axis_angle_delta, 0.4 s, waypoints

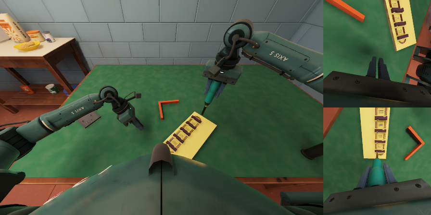R 455 -210 214, 0 0 -100, 51 86 0, 35. L 388 101 58, -18 -49 -85, -91 -24 33, 7. Base. Head 0 48. Camera 108 0 507, 67 0 -74, 0 -100 0

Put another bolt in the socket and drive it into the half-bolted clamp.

right position: 0.0 0.0 0.1; rotation: -0.09 0.99 -0.14 0.1; gripper: 0.1
left position: 4.8 13.2 -0.4; rotation: 0.55 0.21 0.81 28.0; gripper: 0.9
base: 0.0 0.0 0.0
head: -0.1 0.0
